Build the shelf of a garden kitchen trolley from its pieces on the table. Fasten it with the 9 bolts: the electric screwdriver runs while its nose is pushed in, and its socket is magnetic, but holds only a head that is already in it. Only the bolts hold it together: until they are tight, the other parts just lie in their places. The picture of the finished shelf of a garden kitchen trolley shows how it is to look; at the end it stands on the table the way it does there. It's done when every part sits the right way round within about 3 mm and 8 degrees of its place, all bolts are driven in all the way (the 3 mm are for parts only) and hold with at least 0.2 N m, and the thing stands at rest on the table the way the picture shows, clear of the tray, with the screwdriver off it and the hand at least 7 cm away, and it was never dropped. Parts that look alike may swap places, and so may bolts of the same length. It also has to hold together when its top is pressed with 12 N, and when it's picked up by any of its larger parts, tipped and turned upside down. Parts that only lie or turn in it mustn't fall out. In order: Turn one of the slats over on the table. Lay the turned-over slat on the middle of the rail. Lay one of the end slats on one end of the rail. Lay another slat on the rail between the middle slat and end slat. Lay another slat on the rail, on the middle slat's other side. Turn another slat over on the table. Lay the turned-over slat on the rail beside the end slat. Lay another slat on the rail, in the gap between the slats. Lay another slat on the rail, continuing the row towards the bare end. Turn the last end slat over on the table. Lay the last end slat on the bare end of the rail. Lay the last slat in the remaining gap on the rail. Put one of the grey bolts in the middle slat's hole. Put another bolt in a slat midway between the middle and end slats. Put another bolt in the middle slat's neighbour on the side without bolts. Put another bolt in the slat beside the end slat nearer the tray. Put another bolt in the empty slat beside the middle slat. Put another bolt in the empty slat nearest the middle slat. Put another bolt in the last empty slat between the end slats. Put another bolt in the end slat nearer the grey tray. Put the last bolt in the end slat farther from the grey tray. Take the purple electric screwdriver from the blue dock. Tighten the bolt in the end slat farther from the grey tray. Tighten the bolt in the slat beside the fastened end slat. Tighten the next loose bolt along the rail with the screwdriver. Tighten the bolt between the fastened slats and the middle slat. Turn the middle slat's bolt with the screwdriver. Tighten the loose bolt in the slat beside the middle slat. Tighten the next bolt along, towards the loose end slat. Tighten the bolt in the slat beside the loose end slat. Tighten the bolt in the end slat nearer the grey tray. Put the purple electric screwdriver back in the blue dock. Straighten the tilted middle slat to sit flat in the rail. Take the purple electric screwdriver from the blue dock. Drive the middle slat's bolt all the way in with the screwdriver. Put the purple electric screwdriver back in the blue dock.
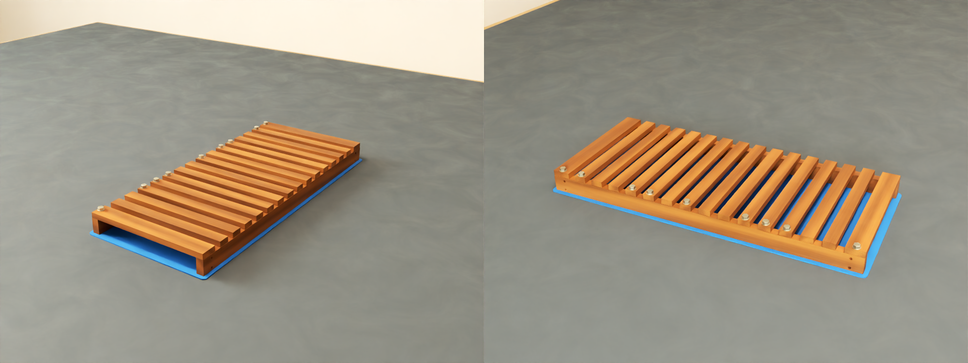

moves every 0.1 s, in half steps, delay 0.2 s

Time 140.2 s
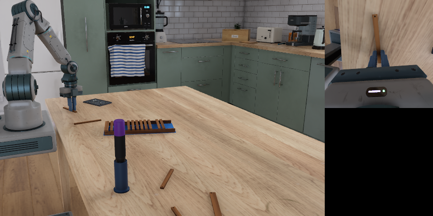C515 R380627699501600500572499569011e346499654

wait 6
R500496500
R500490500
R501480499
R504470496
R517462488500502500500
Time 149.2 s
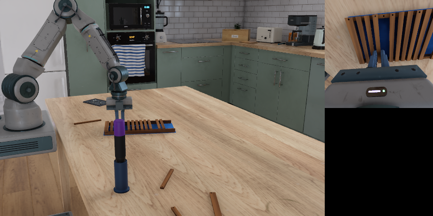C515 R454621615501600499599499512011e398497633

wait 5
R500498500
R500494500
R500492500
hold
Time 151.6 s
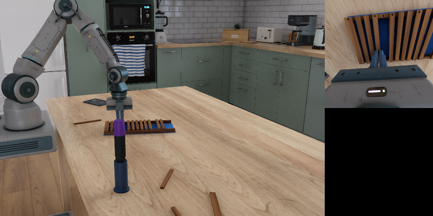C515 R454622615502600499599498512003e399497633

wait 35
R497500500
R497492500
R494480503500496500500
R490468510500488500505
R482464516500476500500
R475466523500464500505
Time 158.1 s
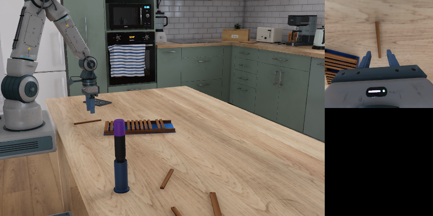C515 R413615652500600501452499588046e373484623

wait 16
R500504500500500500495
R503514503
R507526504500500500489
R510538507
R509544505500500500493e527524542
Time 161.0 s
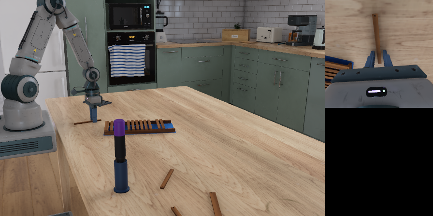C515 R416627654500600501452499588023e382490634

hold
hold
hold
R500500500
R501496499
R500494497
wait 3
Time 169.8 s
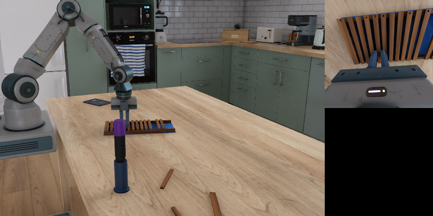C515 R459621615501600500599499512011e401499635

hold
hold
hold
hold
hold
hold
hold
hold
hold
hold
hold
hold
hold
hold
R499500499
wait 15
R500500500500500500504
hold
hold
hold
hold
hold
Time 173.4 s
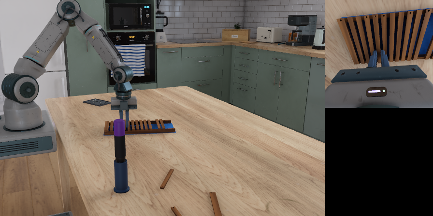C515 R459621615501600500599499512011e401499635

hold
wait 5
R500496500
R500494500
R500494500
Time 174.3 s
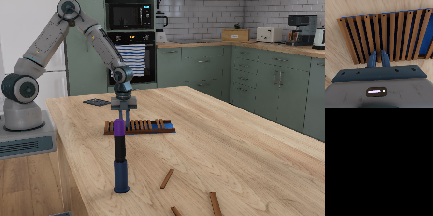C515 R459621615501600500599499512015e401499635

hold
hold
R500500500500500500491
hold
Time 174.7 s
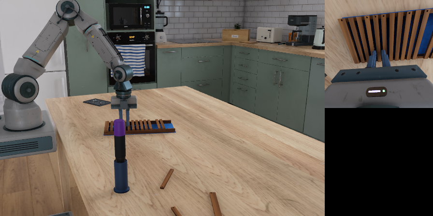C515 R459620615501600500599499512015e400499635

hold
R500502500
R500506500
R500510500
R501510499
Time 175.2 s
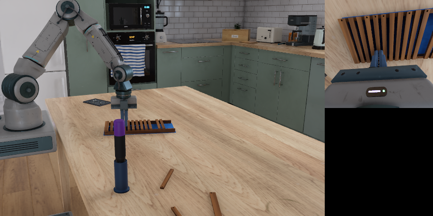C515 R459621615501600500599499512002e400499635

R501506499
hold
hold
hold
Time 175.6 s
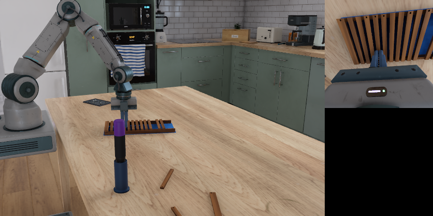C515 R459622615501600500599499512002e401500635

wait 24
R499498499
R499486499
R500460500
R500434500
R500416500
R500408500
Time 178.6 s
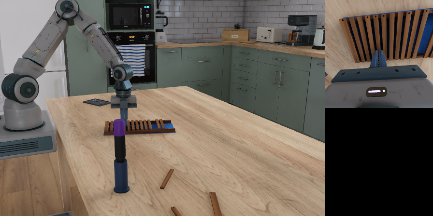C515 R459616615501600500599499512002e396496633

R500410500
R499420501
R500440500499500501500
R500462500
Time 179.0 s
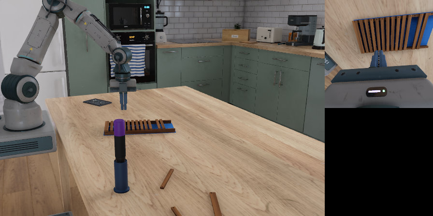C515 R459597615501600500599499512002e385489628

R501482501
R500494500
hold
hold
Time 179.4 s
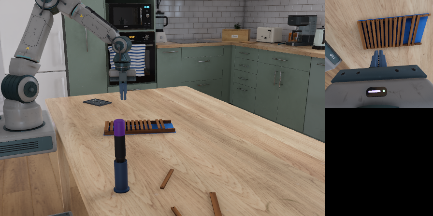C515 R459590615501600499599499512002e383487626

hold
R500498500
R500490500e500492503
R500476500e500478503
R501464501e500462503
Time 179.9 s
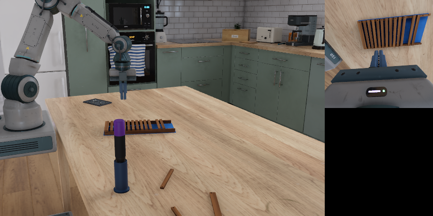C515 R459589615501600499599499512002e383487626

R500452500e501450501
R500444500e501442501
R500436500e501434501
R500432500e504426504
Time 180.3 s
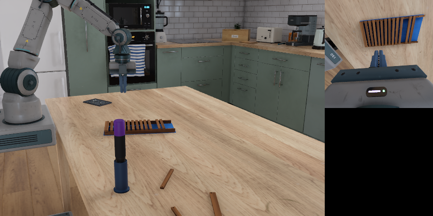C515 R459579615501600499599499512002e382477626

R500432500e509420505
R500438500e512416508
R500444500e514416511
R500454500e517420514
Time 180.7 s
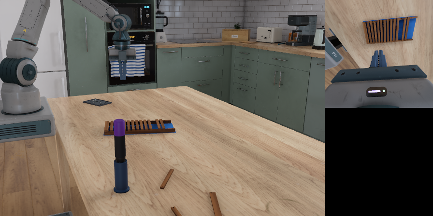C515 R459565615501600499599500512002e381467625

R500466500e517430514
R499482499e517446514
Re514464511
R500500500
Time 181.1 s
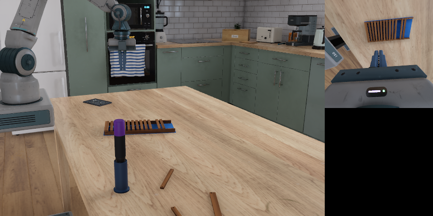C515 R459558615501600499599500512002e382457626

hold
hold
hold
hold
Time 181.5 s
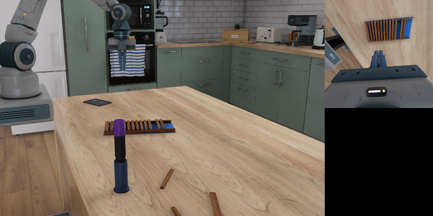C515 R459558615501600499599499512002e383455627

R500498497500502500500 B497500494
R502498486500504500500 B491500482
R505498469500506500500 B484500468
R507500455500510500500 B479501456
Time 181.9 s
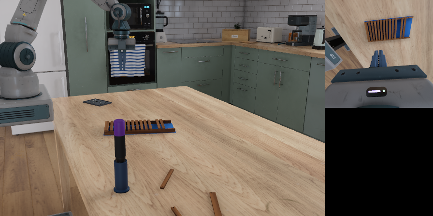C515 R458558612501600499600500509002e382455625

R507500455500512500500 B474501446
R505500457500510500500 B469502437
R499498460501508499500 B465502431
R498498465501508499500 B462503425
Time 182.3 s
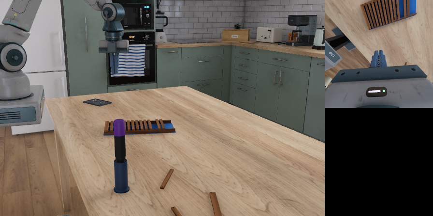C515 R451558581500600499599500486002e381455613

R498500473500506500500 B461503423
R497500483499504501500 B461503422
B462503424
B463503427
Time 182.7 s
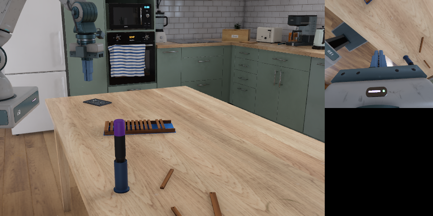C515 R429558546500600499592500460002e371456597

R502500507499498499500 B466502433
R506500517499496499500 B470502442
R513500527500494500500 B475502451
R516500529500492500500 B481501461
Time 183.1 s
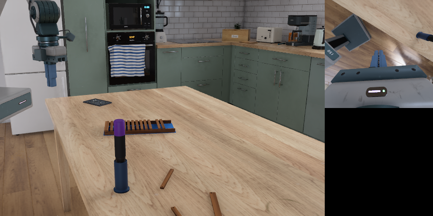C515 R405558527500600499582499443002e357455587

R521500533500492500500 B487501474
R522500540500490500500 B493501486
R522500540500490500500 B500501494
R518500533500490500500 B508501497
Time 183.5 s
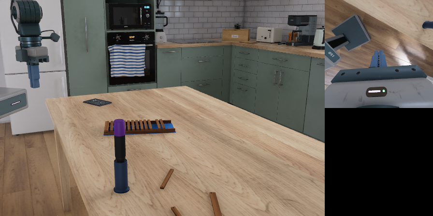C515 R398558526500600499581499441002e350455586

R513500521 B518500495
B528500491
R500502494 B538500487
R497502489501502501500 B546500485
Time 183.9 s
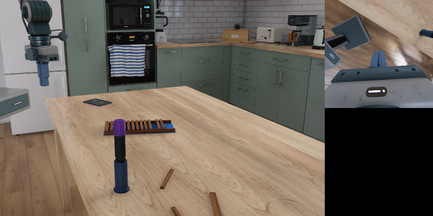C515 R407557529501600499583499444002e356455586

R496500490 B553499483
R497500492500502500500 B559499482
R498500493 B564499482
R498500496500502500500 B567499482
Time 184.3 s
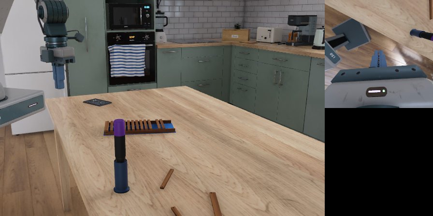C515 R424557516500600499580499440002e377455576

B570498481
R499500499 B571498481
B571498482
B568498484
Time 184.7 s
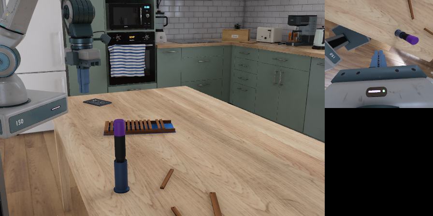C515 R448557500500600499576499436002e404455563

R501500501 B565498485
R502500504500498500500 B561499487
R503500506 B555499489
R503498506 B548499489
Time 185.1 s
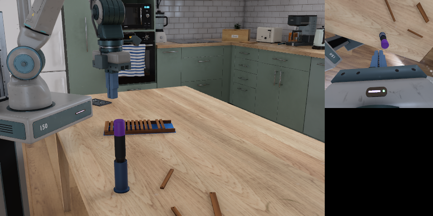C515 R471558485500600499574499432002e430455550

R500498503 B540499491
R502498504500498500500 B531499494
R504500507 B522499497
R503498508500498500500 B512499499
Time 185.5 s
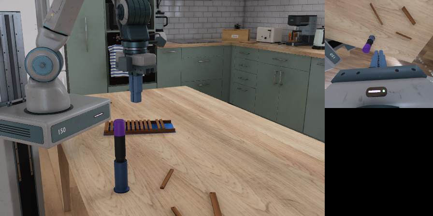C515 R486558475500600499572500431002e446455541

R503498508499498499500
R502498507
R499500504500498500500
hold
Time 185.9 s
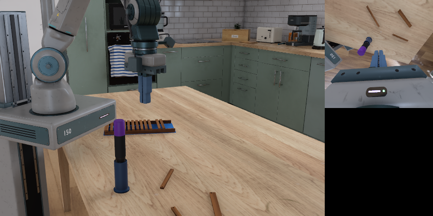C515 R489557476500600499573499432002e448454540

hold
hold
hold
hold
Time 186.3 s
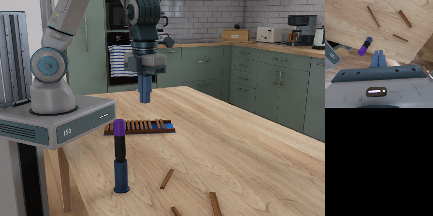C515 R489558476500600499573499432002e448455540

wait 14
R501502499500500500505
R507508498500498500500
R518518498500494500507
R535536498500490500500
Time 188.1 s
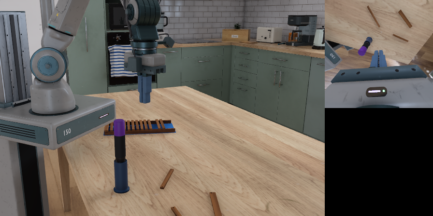C515 R489558475500600499573499432003e449455540

R549554497500486500508
R558570500500482500500
R558580506499478499508
R550588517499476499500
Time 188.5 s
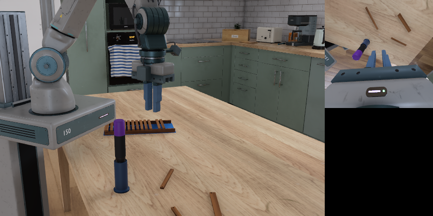C515 R497567475500600499579500439017e460462538

R539592526500476500508
R524596536501476499500
R508596544500478497506
R491594547499478499500
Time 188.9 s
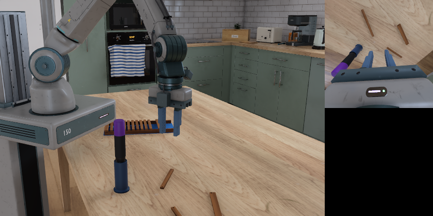C515 R507586479499600499588500453033e472471535

R481588549499480499507
R476576546501482499500
R476564540501486499500
R481546529500490500500
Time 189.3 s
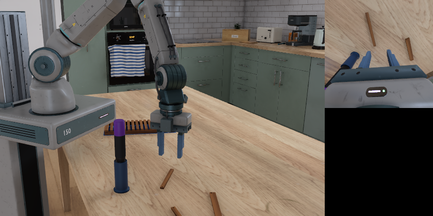C515 R506606489501600499595499467046e477476532

R489532517500494500500e511514497
R495516509500496500500
hold
hold
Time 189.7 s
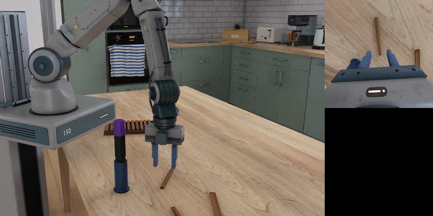C515 R502615495501600499597499474046e479479531

hold
hold
hold
hold
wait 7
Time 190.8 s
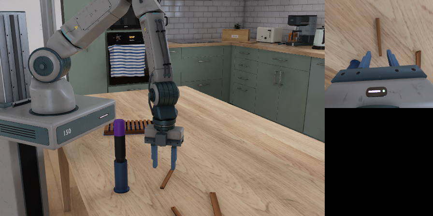C515 R502615495501600499597499474046e479479531

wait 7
R500500500500500500497
R502504504
R503510511500500500492
R508520524
R511528535500500500491
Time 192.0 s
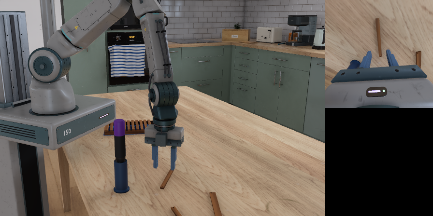C515 R503616496501600499597499474035e480480531

R514534544
R515534545500502500496
R514532538
R511526527
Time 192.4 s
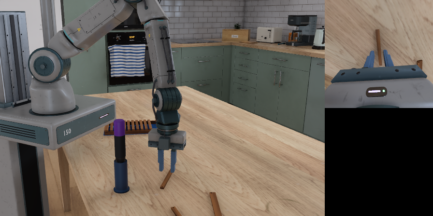C515 R505622504500600499597499474022e483484534

R505520515
R500514506
R500510500
R500506500
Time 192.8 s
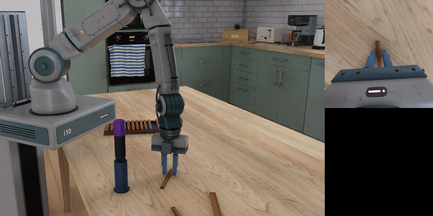C515 R507627508500600499596499474022e486487535

R500504500
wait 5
R500500500
R500494500
hold
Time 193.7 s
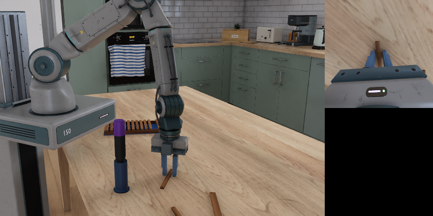C515 R507627508501600499596499473022e486488535

hold
hold
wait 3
R500500500501500499487
hold
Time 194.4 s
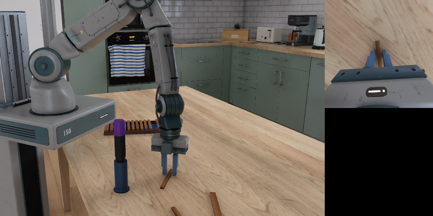C515 R507627508501600499596499474022e485487535

R499500499500500500500
hold
hold
R500498500500500500497
